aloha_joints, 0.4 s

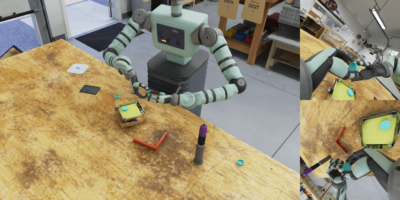R joints 58 25 -41 96 92 -72 166, 504 101 203, 2 100 -2, 17 -3 -98, 26, tips 12 19 104, 20 57 106, 5 58 106. L joints 27 54 -35 106 -7 17 135, 502 118 205, 0 -100 0, -99 0 -17, 27, tips 13 -19 105, 21 -58 105, 6 -60 105. Torso joints 225. Base. Camera 1424 748 1026, -65 -45 -61, -56 83 0
[0.471, 0.938, -0.607, 1.849, -0.125, 0.297, 2.356, 0.34, 0.013, -0.019, 0.105, 0.021, -0.058, 0.105, 0.006, -0.060, 0.105, 1.008, 0.438, -0.717, 1.668, 1.609, -1.259, 2.892, 0.32, 0.012, 0.019, 0.104, 0.020, 0.057, 0.106, 0.005, 0.058, 0.106, 0.225, 0.000, 0.000, 0.000]

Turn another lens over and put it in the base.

[0.471, 0.937, -0.607, 1.849, -0.126, 0.296, 2.355, 0.51, 0.013, -0.010, 0.105, 0.021, -0.067, 0.105, 0.006, -0.068, 0.105, 1.008, 0.438, -0.717, 1.668, 1.609, -1.259, 2.892, 0.14, 0.013, 0.030, 0.102, 0.019, 0.050, 0.104, 0.005, 0.053, 0.104, 0.225, 0.000, 0.000, 0.000]
